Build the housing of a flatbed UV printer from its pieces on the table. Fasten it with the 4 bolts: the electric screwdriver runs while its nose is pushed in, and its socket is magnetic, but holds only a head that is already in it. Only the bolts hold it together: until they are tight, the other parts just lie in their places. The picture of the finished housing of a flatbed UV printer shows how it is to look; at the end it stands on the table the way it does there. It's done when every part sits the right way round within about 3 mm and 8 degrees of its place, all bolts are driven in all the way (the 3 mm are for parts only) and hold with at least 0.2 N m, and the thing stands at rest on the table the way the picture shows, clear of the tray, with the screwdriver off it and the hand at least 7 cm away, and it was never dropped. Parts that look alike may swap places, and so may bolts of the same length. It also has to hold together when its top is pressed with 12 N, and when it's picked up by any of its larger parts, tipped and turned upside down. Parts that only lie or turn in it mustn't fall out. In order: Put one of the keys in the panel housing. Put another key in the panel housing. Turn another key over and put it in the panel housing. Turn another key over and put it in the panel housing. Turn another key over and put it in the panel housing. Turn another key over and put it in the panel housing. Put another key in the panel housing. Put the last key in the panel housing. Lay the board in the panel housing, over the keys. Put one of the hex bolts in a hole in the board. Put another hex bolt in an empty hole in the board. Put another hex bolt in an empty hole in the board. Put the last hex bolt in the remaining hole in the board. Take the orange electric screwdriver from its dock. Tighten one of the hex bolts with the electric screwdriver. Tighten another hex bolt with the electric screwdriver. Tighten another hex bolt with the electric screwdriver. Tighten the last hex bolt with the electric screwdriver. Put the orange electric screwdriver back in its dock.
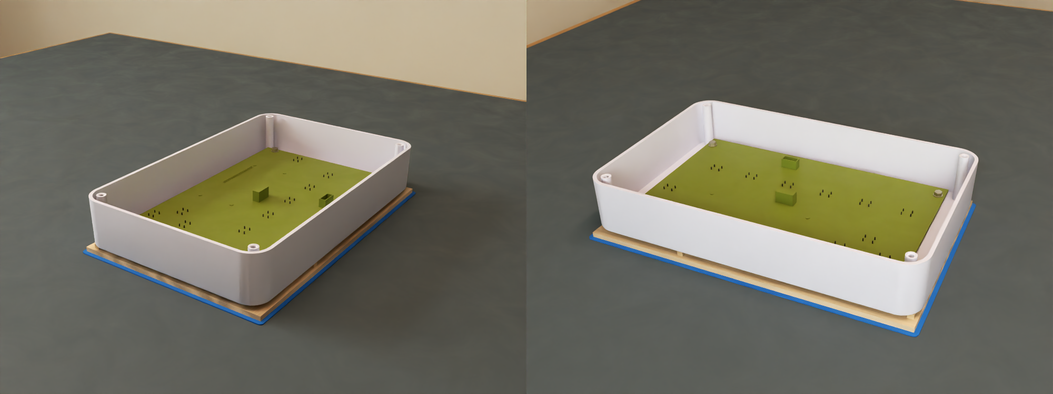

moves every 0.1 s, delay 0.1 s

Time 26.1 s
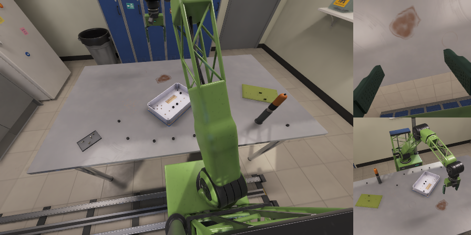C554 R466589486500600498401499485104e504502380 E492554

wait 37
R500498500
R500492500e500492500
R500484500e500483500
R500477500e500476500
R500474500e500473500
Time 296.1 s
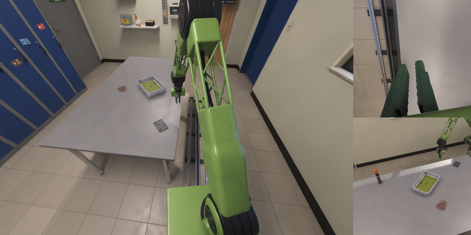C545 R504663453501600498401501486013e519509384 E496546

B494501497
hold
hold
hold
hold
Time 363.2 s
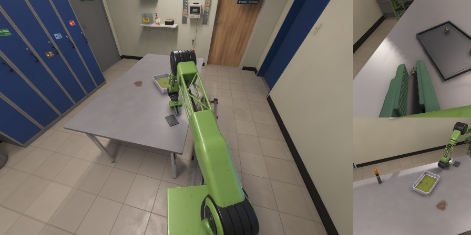C545 R505679431522542412403499475016e508561417 E496546

hold
hold
hold
hold
hold
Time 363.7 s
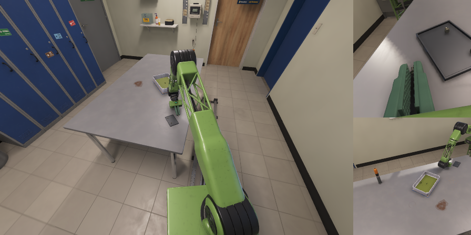C545 R505679431522543412403499475008e508560416 E496546

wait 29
R500498501
R499493502500499500500
R498489506502496501500
R497491512505491501500
R496495518507487502500
R495498521507485503500
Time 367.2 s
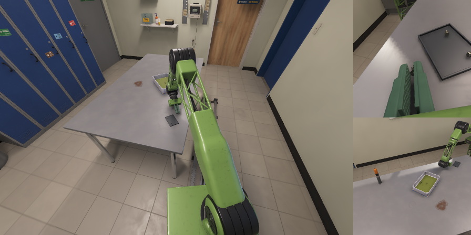C545 R505676433527546415405499469008e506558415 E496546

R495497523508484503500
R494497523509483504500
R493496523508482505500
R494496524508482505500
R494497524508483505500
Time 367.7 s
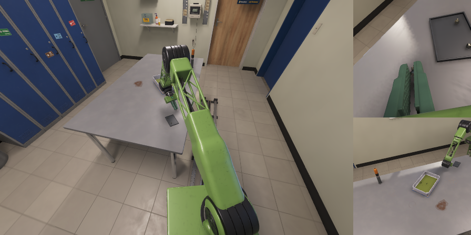C545 R502674445545560434418498443008e498553410 E496546

R494497524507483506500
R494497525506483507500
R492498524506483507500
R492497524506483507500
R492497524506483508500
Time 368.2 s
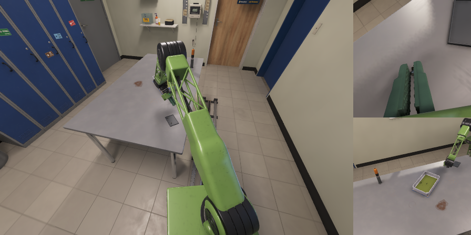C545 R498673458555572457440498420008e493548405 E496546

R493496525505483508500
R492496524504483509500
R491497524504483509500
R492496523504483509500
R491496523503484509500
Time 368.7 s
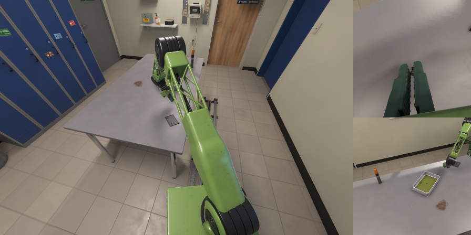C545 R494671471552583481467499405008e493542402 E496546

R491497524502484509500
R490498524502483509500
R491497524501483509500
R491496523500483509500
R490496523500483510500
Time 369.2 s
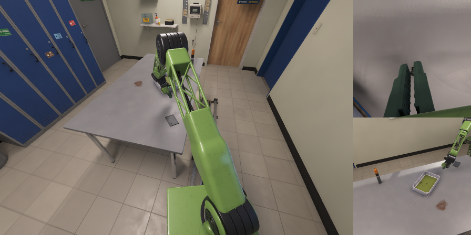C545 R489669484541591498498499400008e495539400 E496546

R489496523500484510500
R489497523499484509500
R490498523498483509500
R491497523497483509500
R491496523497484509500
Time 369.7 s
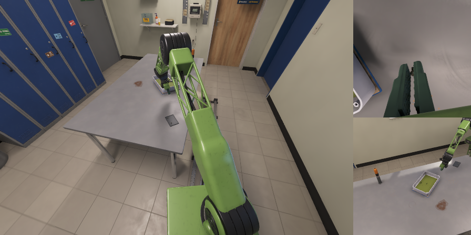C545 R484667496524597506528499404008e499540402 E496546

R489497523497484509500
R489496522496483509500
R490497522495483508500
R490498522495484508500
R489498521495484508500
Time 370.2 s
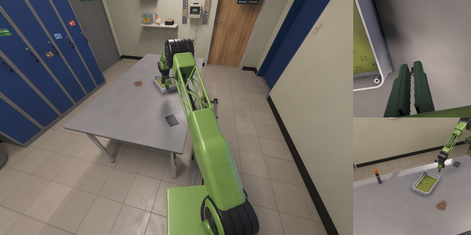C545 R478665508507600504557499418008e503548408 E496546

R489497520494483507500
R489498521493483506500
R490498521493484506500
R490499520493485506500
R491506518493486505500
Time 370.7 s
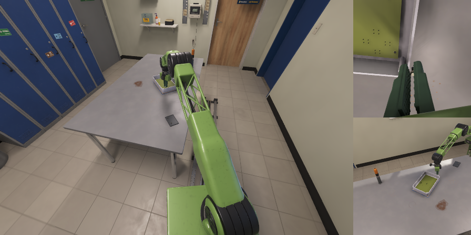C545 R472664520495600493579499439008e505566418 E496546

R492522515494489504500
R494532511496492502500
R496527505498495501500
R498515501
R500505500
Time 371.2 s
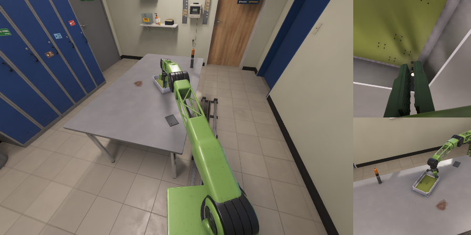C545 R468673526491598482589500455008e504596426 E496546

R500504500
hold
hold
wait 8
R500501500
R500502500
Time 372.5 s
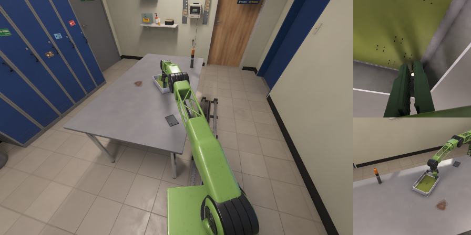C545 R468675526491598483589500455008e503596427 E496546

R500503500
R500502500
R500502500
R500501499
R500501499
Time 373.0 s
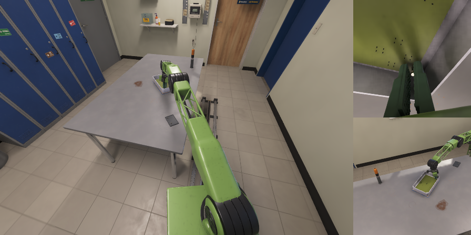C545 R468676527491598483589500455008e503597427 E496546

hold
R501501501
R500500501
hold
R499501500
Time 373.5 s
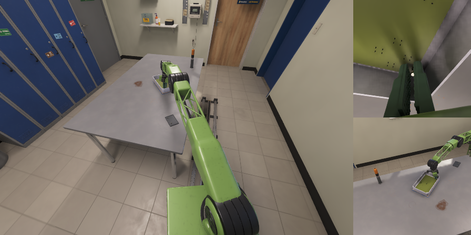C545 R468676526491598482589500455008e503597427 E496546

hold
R501501500
R501501500
R501501500
R500502500
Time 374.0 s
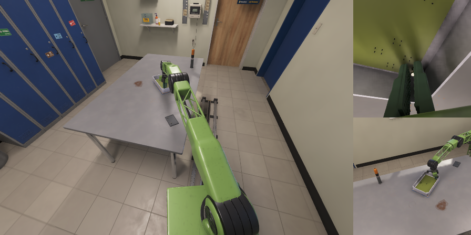C545 R468677526491598483589500455008e503597427 E496546

R500502500
hold
R500501500
hold
hold
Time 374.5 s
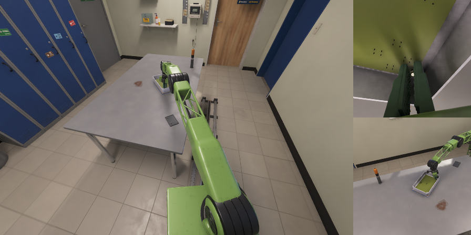C545 R468678526491598483589500455008e503597427 E496546

hold
hold
hold
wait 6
R500500500500500500514
R500500500500500500507
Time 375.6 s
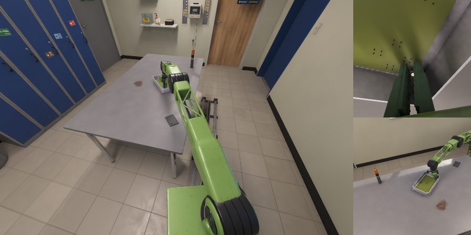C545 R468678526491598483589500455008e503597427 E496546

hold
hold
hold
hold
hold
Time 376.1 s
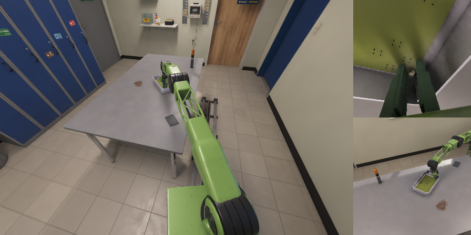C545 R468678526491598483589500455015e503597427 E496546

hold
hold
hold
hold
hold
